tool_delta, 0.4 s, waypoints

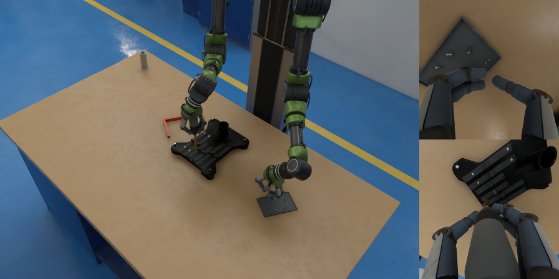R -44 1126 1170, 11 99 4, 93 -12 35, 19, tips 0 -23 145, 12 13 146, -12 13 146. L 262 1293 962, -15 99 1, -81 -13 57, 9, tips 0 14 129, 12 -12 130, -12 -13 130. Base. Camera 1330, 1 71 70, 100 -2 0

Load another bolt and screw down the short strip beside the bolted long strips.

R512492517506503500485t500523490i500483493m500479489 L502464506514491499500t500500500i500500500m500500500 B500500500
